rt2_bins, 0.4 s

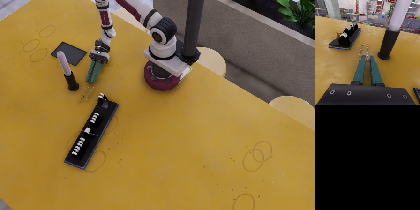R 232 -234 781, 89 32 -31, 34 -94 0, 13. Camera 673 495 1875, -41 -32 -85, -62 79 0

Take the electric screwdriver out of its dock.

0 123 131 153 127 134 147 175
